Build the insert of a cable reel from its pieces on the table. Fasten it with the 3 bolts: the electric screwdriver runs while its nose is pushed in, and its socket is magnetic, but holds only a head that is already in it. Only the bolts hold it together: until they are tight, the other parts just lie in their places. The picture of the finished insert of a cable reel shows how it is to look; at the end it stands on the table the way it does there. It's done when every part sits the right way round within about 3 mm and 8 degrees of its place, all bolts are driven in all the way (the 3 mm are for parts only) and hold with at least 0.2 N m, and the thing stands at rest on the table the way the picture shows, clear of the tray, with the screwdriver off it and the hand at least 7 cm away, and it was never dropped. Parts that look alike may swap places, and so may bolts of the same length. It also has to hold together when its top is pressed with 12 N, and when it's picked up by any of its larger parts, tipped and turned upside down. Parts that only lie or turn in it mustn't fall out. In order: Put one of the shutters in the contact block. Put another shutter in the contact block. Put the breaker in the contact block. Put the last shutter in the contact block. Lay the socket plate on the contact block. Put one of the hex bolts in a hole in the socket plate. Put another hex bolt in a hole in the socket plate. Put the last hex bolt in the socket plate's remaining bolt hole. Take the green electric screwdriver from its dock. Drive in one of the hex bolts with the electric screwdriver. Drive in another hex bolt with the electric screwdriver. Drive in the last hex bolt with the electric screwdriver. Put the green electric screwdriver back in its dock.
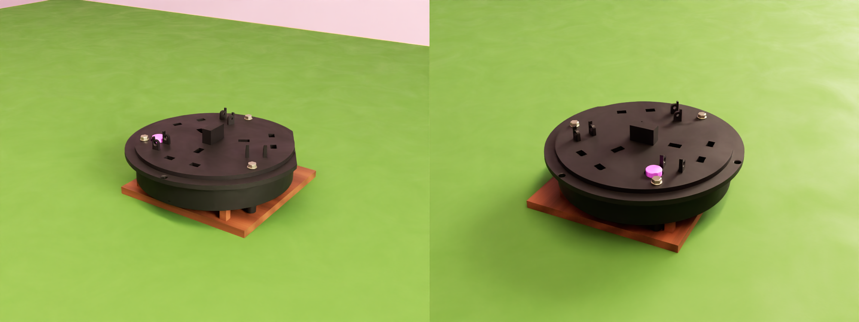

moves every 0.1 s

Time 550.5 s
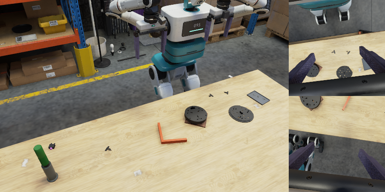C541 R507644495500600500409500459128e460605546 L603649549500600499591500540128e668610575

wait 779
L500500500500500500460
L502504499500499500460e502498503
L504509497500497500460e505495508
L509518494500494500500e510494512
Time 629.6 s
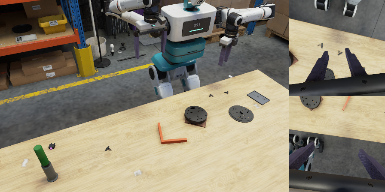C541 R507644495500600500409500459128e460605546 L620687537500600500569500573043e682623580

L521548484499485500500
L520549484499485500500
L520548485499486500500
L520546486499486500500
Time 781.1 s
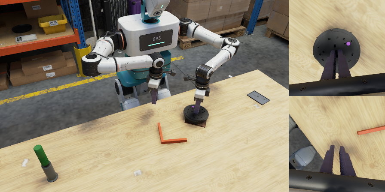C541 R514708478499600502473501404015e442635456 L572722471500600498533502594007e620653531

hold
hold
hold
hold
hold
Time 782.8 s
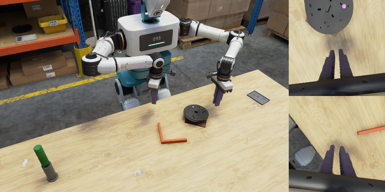C541 R514708478499600502473501404015e442635456 L604717482500600498467502594012e634651553

L546506516501471500500
L547506517500470500500
L548506518500470500500
L549506518501470500500
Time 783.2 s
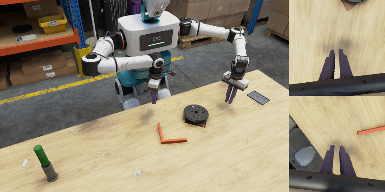C541 R514708478499600502473501404015e442635456 L622720488500600498433501574012e638651565

L548505517501471500500
L546504516500472500500e503496517
L545503517500472500500
L546503518500471499500
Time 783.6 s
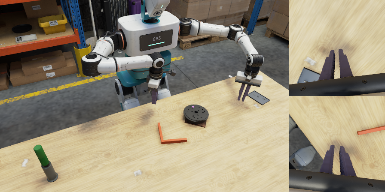C541 R514708478499600502473501404015e442635456 L645722497499600499406500533012e639650572

L547505517500470499500
L548505516500469500500
L548505517501469500500
L548506517501470499500
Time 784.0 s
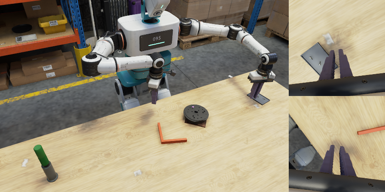C541 R514708478499600502473501404015e442635456 L666724504499600500401499486012e639651574

L543505515500473499500
L536503513500477499500
L527502509500483499500
L519502506500489499500
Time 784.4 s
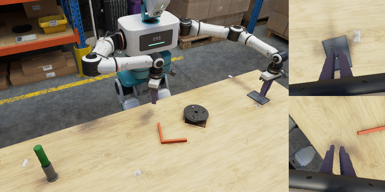C541 R514708478499600502473501404015e442635456 L682726510499600500412499453012e639652571

L511501503500494499500
hold
hold
hold
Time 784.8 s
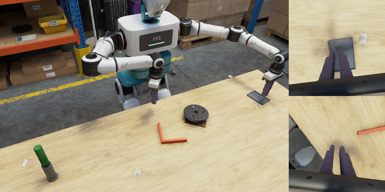C541 R514708478499600502473501404015e442635456 L685726511500600500415500448012e639652570

hold
hold
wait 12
L502504496
L505508493500501500500
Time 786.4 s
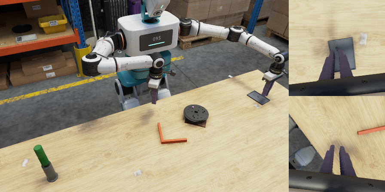C541 R514708478499600502473501404015e442635456 L686726510500600500415500448012e638652569

L506512491
L506513492501501500500
L503511495
L501507497500501499500
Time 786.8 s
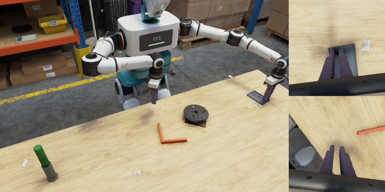C541 R514708478499600502473501404015e442635456 L688732507499600501414500449012e636655561

L501503499
hold
hold
L500500500500500500488
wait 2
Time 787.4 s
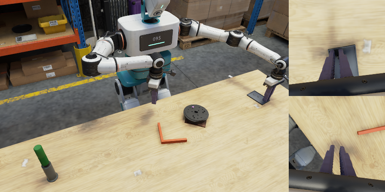C541 R514708478499600502473501404015e442635456 L688732507500600500413500450012e636655561

hold
hold
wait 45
L500498500
L500494500
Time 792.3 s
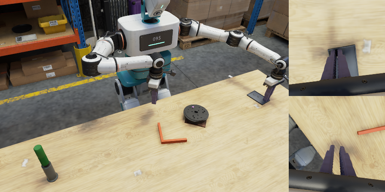C541 R514708478499600502473501404015e442635456 L688732507500600500413500450006e636655561

L500484500
L500474499
L499470500
L500473500
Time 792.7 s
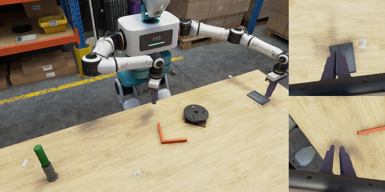C541 R514708478499600502473501404015e442635456 L688722506500600500413501450006e637651563

L500482500
L500492500
hold
hold
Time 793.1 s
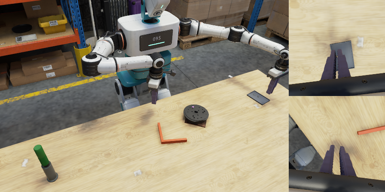C541 R514708478499600502473501404015e442635456 L688717507500600500413500450006e637649563

hold
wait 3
R498500500 L498500497 B500500492
R493500499500502500500 L495500486500502500500 B500500476
R485500498500505500500 L489500469500505500500 B500500458
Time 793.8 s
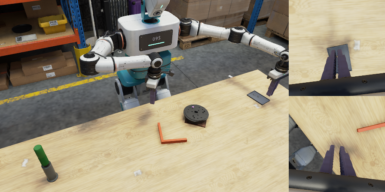C541 R512708478499600502471501404015e438635459 L686718502500600500413500452006e636649556

R480500498501506500500 L483499459501506500500 B500500447
R482500499501505500500 L483499466501505499500 B500500446
R491500500500503500500 L492499483500503499500 B500500454
R503500501500499500500 L505500504499500499500 B500500470
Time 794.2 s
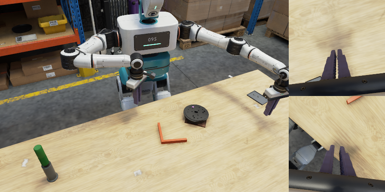C541 R489708478500600502448502414015e414636473 L664717459500600501403501475006e624649522

R514500499500496501500 L516501523499496500500 B500500488
R520499498500494501500 L523501535499494501500
R518499499500495500500 L520501533499494501500
R510500499500497500500 L511500520
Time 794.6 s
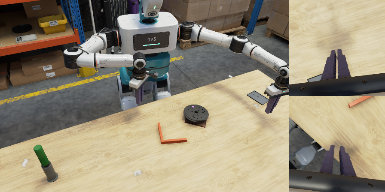C541 R494708478499600503453502412015e419636471 L670718467500600500405500470006e632649533

R504501499 L504499508
L501500503
L501500502500499500500
hold
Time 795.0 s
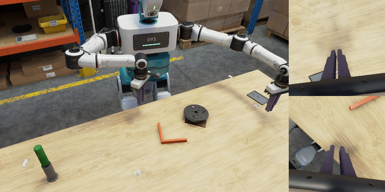C541 R495708477499600503454502411015e421636471 L671717470501600500405501469006e633649535

R500500500500499500500
hold
R500500500500500500500
hold
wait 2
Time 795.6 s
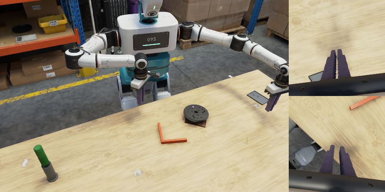C541 R495708477499600503454502411015e421636471 L671717470500600500405500468006e633649535

L495500500500503502500
L487500500499508506500
L474500499497515511500
L461500498495522516500
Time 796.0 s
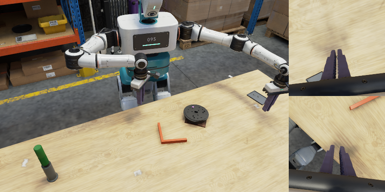C541 R495708477499600503454502411015e421636471 L665717469492600499402492481006e634650536

L449499497492530521500
L440498496489534525500
L437497497485534526500
L438496498482533526500
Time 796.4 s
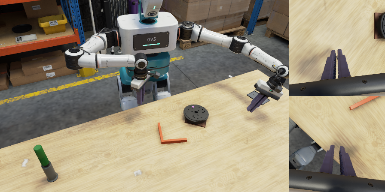C541 R495708477499600503454502411015e421636471 L640717468458590496413461531006e634654538

L440495498479530525500
L440495497477528524500
L442494498474525524500
L444493499472523524500
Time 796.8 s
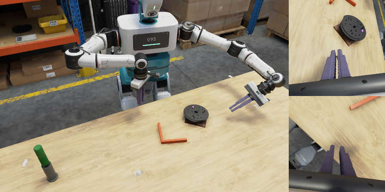C541 R495708477499600503454502411015e421636471 L614715467426567494453455576006e634662540

L445493500470520524500
L444494499469517523500
L451497498471513520500
L461500498475510517500
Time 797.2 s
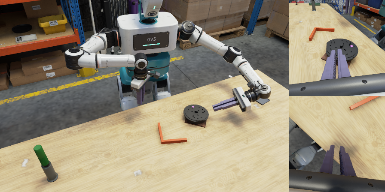C541 R495708477499600503454502411015e421636471 L591712467407536493487485598006e631674542

L474505498483506512500
L487509499492503506500
L496509499
L500507500499500500500
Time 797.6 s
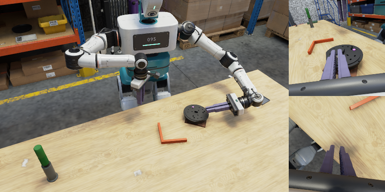C541 R495708477499600503454502411015e421636471 L583715467403523494494500600006e627680540

L501505500
L500502500
hold
hold
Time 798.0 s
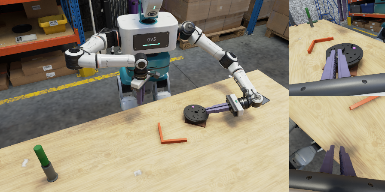C541 R495708477499600503454502411015e421636471 L583716467403523494494501600006e627680540

hold
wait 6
L500503500
L500508500
L500508500
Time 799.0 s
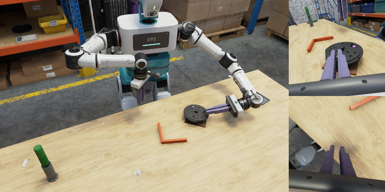C541 R495708477499600503454502411015e421636471 L583718467403523494494501600006e626681540

hold
hold
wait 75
L500501500
L500502500
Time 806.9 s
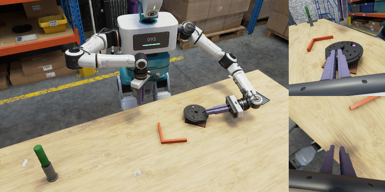C541 R495708477499600503454502411015e421636471 L583718467403523494494501600006e626681539

hold
hold
L500500500500500500515
L500500500500500500506
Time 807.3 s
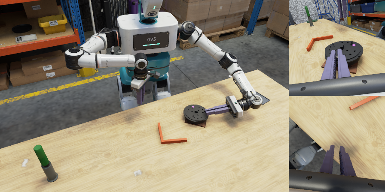C541 R495708477499600503454502411015e421636471 L583719467403523494494501600006e626681539

hold
hold
hold
hold
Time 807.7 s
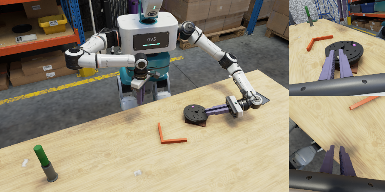C541 R495708477499600503454502411015e421636471 L583719467403523494494501600012e626681539

L502500500
L505498500
L512497503500500497497
L520495507498500494506
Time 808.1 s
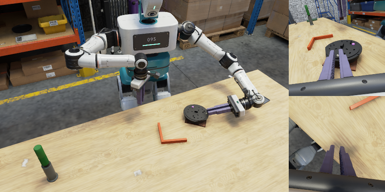C541 R495708477499600503454502411015e421636471 L587718468404526493494502600012e626680539

L528494513496499489500e518480519
L534495518495499483500
L540497523494499477500
L543499526493499473500
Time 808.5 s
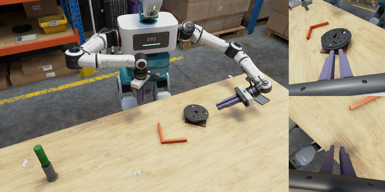C541 R495708477499600503454502411015e421636471 L603716476415552488494512599009e635670551

L545500528493500471500
L546501528493501470500
L547503528494502469500
L548504529496503469500
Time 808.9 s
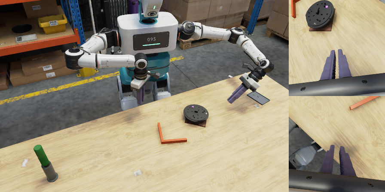C541 R495708477499600503454502411015e421636471 L621717487442580483502523597008e641655570

L549504529497503470500
L550504530497503470500
L551505531498504469500
L552506531499504469500
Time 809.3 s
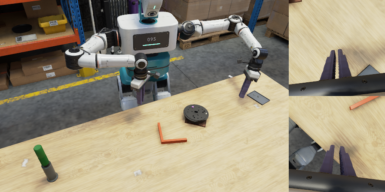C541 R495708477499600503454502411015e421636471 L647719501489597480520522595008e639642586

L551508531501504470500
L547509529502504471500
L543509527502503473500e493485514
L540509525503503475500
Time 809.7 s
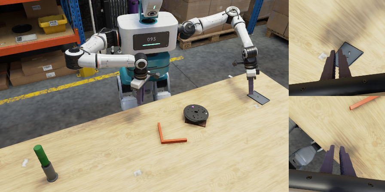C541 R495708477499600503454502411015e421635471 L667723513529594481532509594008e636632594

L532507519502503479500
L521505513502502486500
L512502507501501492500
hold
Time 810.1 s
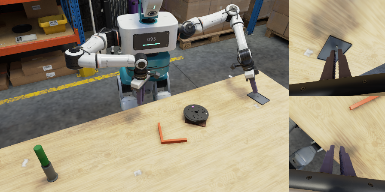C541 R495708477499600503454502411015e421635471 L675725518545587482536501593008e635630596

hold
L500500500
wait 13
L500501500
L502504500
L503508500
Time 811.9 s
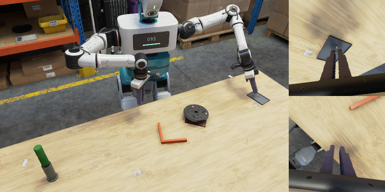C541 R495708477499600503454502411015e421635471 L675726518545587482536501593008e635630595

L505511501
L505512501500501500500
L504509499
L504505498
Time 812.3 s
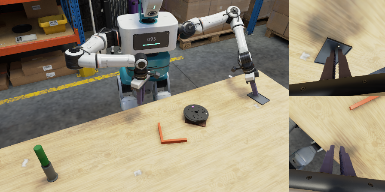C541 R495708477499600503454502411015e421635471 L678730518545587482537501593008e636632594

L502503499
hold
hold
L500501500500500500492
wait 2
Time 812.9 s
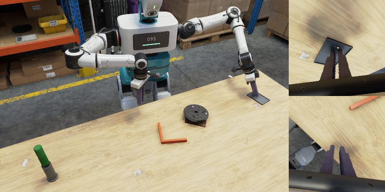C541 R495708477499600503454502411015e421635471 L678731518545587482537501593008e636632593

hold
hold
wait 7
L500501499500500500514
L500501499500500500509
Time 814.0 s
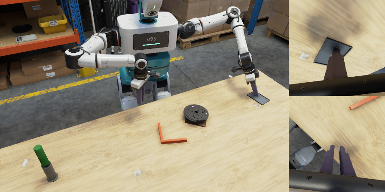C541 R495708477499600503454502411015e421635471 L678731518546587482537500593000e636632593

hold
hold
hold
hold
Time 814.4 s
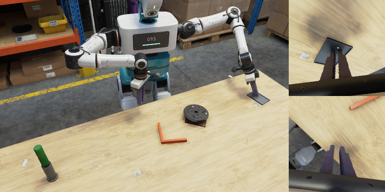C541 R495708477499600503454502411015e421635471 L678731518545587482537500593008e636632593

hold
L499499500
L498496500
L496491500
L495488501
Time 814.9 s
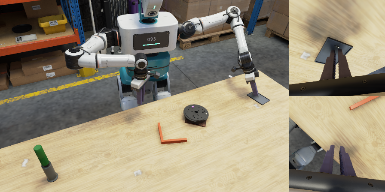C541 R495708477499600503454502411015e421635471 L677729518545587482537500593008e636631594

L495489501500499500500
L496492501
hold
L500499500
